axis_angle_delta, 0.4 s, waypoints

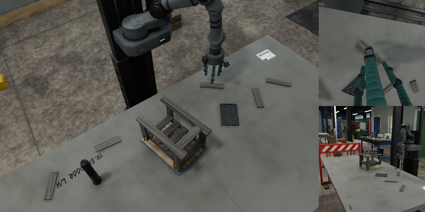R 380 303 76, 0 0 -100, -77 64 0, 72. Base. Camera 1178 -454 1242, -54 26 -80, 53 85 -8

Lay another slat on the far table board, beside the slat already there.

position: 0.2 0.3 -6.1; rotation: -0.01 0.03 -1.00 0.8
base: 0.0 0.0 0.0
